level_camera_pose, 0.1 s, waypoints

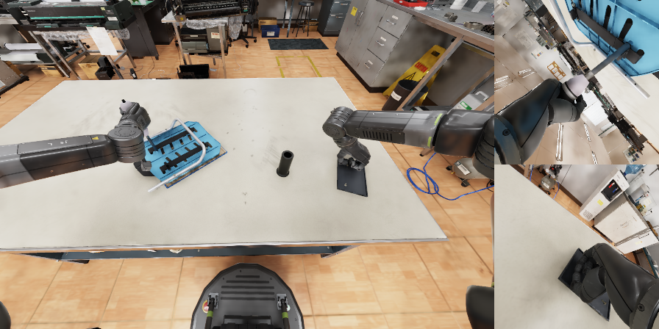R 380 507 377, 2 100 -6, 99 -3 -16, 0, tips 17 40 106, 19 53 108, 6 44 74, -10 40 65, -21 39 59. L -417 348 463, -88 12 46, -47 -13 -87, 0, tips 36 -63 103, 20 -36 70, 6 -34 70, -9 -31 65, -21 -29 64. Base. Camera 1268, 0 80 60, 100 0 0
R595627344502600494599497484000t500500500i500500500m500500500r500500500l500500500 L396587366412512546453487413000t500500500i500500500m500500500r500500500l500500500 B500500500

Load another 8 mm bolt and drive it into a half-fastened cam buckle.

R595625345502600494599497484001t500504498i501496498m500500495r500500495l501500496 L396587366412511546453486413000t499498499i501490486m500488489r499487489l499488484 B500499500
